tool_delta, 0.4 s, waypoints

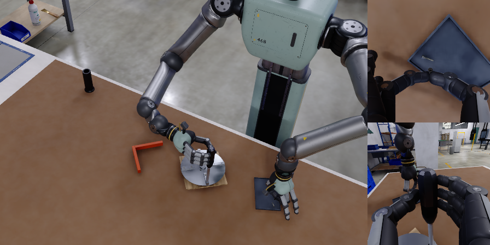R 123 1282 1042, 81 6 -58, -58 -4 -82, 23, tips 0 -21 145, 23 20 146, 0 19 146, -23 19 147. L 391 1449 964, 2 100 -2, -57 2 82, 0, tips 0 9 129, 23 -84 142, 0 -5 131, -23 -84 142. Base. Camera 1477, 2 73 68, 100 -2 0

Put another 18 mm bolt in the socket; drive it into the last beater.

R521493502500499495485t500526489i500485495m500486495r500485494 L503498453500500491501t500497498i500500500m500504498 B500500500
